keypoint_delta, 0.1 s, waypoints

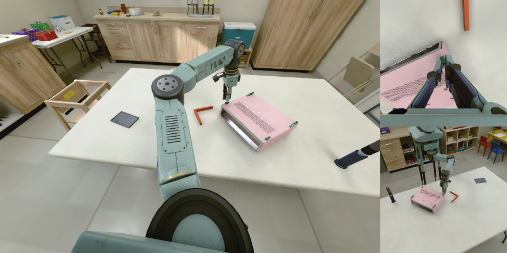R 210 432 597, 11 99 0, -5 0 100, 6. Base. Camera 573, 0 75 66, 100 0 0

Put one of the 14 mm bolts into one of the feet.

R500505500499500505499500494 B500500500
